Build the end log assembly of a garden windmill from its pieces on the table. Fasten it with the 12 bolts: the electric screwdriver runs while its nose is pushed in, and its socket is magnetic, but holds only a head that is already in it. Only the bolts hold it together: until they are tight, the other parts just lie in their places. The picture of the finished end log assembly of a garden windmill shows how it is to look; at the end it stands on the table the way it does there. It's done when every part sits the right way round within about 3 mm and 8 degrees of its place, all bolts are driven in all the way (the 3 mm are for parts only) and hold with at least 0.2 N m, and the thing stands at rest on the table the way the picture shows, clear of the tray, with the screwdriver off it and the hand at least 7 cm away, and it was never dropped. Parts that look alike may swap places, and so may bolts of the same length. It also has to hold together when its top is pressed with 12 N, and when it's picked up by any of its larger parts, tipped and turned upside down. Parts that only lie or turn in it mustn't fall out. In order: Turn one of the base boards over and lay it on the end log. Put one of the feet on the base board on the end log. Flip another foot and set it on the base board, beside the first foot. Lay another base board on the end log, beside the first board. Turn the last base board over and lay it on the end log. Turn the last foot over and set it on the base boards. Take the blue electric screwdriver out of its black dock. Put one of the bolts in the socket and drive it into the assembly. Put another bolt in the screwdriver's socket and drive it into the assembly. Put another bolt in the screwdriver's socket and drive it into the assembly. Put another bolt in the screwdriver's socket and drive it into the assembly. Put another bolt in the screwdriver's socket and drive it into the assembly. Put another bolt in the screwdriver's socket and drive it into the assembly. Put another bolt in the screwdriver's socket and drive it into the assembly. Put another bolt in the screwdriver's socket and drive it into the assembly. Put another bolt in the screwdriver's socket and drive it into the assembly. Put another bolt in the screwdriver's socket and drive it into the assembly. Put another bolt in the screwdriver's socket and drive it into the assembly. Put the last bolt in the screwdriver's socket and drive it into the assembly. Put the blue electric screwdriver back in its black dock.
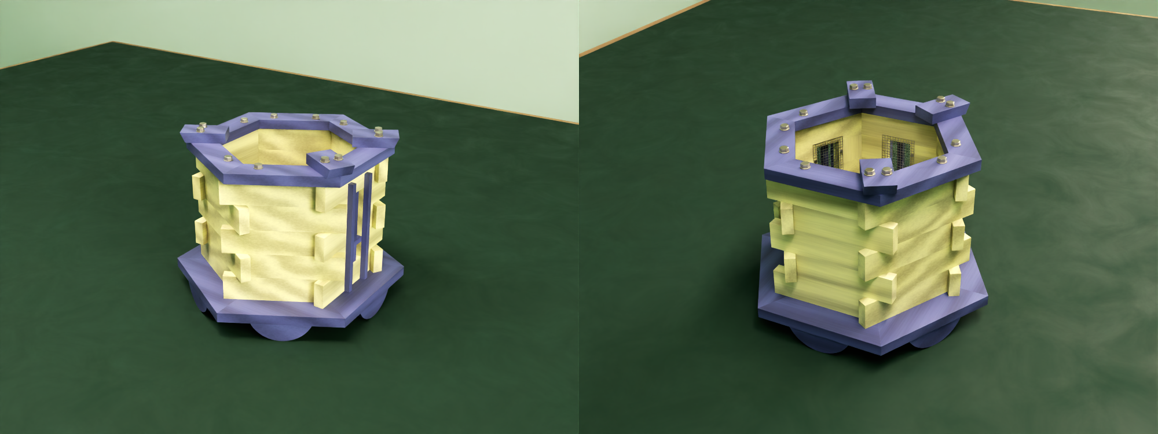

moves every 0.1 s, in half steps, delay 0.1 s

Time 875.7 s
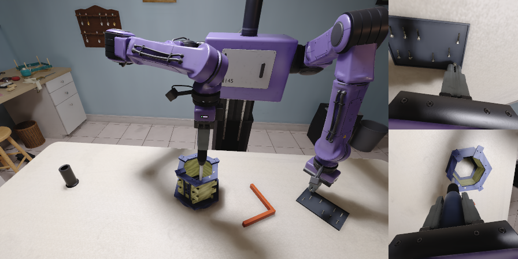C534 R508583358498600501509499600034e443527410 L618647371512599508445500583002e599511378

hold
L494496499501502504500
L484486498502504510500
L464470499509508524500
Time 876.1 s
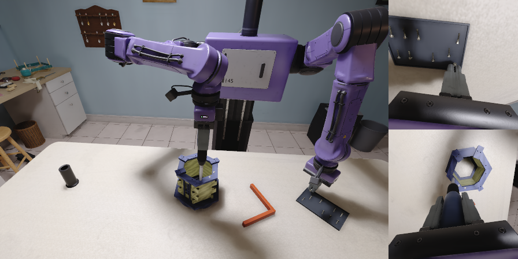C534 R508583358499600501509499600034e443527410 L618647371512599508445499583002e600511378

L439448503514514541500e601450515
L414432505518518557500
L394420504518522567500
L382418502515524571500
